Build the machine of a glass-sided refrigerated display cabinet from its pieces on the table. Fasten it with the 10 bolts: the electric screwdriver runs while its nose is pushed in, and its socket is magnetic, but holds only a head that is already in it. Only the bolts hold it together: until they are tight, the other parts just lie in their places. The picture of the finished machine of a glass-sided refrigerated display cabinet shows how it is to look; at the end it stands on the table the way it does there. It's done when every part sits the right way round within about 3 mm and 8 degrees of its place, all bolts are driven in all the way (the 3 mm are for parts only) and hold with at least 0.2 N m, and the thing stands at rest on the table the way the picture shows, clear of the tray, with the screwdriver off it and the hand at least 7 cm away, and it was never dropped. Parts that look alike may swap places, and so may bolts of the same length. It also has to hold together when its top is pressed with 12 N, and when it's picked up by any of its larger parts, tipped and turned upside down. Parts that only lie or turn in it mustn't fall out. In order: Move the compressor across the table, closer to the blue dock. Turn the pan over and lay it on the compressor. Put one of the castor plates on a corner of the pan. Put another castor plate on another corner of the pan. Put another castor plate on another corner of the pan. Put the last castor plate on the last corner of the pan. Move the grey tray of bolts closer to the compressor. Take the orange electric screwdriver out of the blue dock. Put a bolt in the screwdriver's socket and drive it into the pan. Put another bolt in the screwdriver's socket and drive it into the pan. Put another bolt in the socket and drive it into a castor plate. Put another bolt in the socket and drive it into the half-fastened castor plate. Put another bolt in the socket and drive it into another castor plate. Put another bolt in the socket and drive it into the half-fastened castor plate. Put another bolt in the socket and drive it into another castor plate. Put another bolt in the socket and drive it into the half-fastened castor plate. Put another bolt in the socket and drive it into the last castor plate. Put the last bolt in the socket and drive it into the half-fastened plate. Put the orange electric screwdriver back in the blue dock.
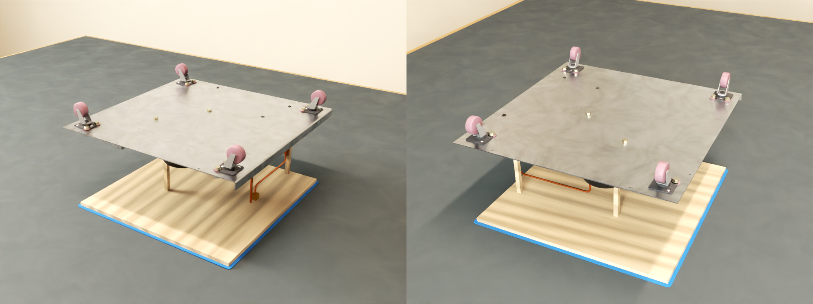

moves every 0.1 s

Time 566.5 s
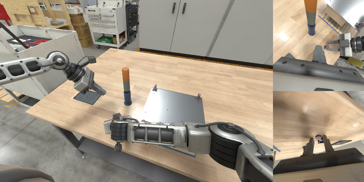C543 R473628330477574563405496470031e553572278 L461594345556582511519500402000e381543286 E519543

R500504500
R500504500
R500500500
hold
hold
hold
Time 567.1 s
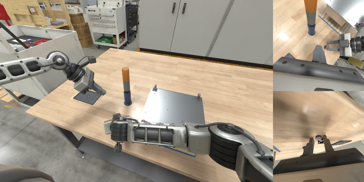C543 R473628330477574563405496470031e553572278 L461594345556582511519500402000e381543286 E519543

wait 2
R500500500500500500493
hold
R500500500500500500494
hold
R500500500500500500491
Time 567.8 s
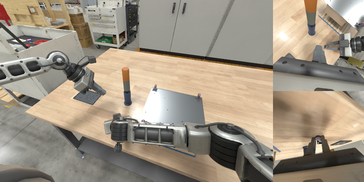C543 R473628330477574563405496470019e553572278 L461594345556582511519500402000e381543286 E519543

R500500500500500500491
R500500500500500500491
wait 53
R500497500
R500491500
R499484497498501501500
